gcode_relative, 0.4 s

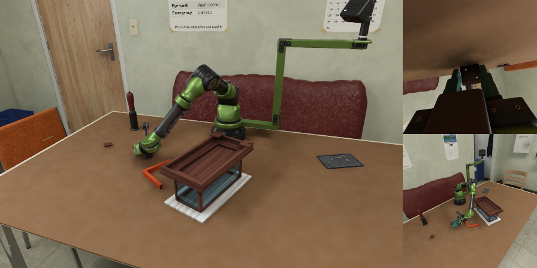R 281 -315 23, -56 -61 -56, 73 -68 0, 37. Camera 1206 332 625, -84 -33 -43, -35 94 -3

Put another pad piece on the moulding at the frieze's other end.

G91 G1 X0.1 Y0.0 Z12.1 A0.0 B0.0 C0.0 S1.2
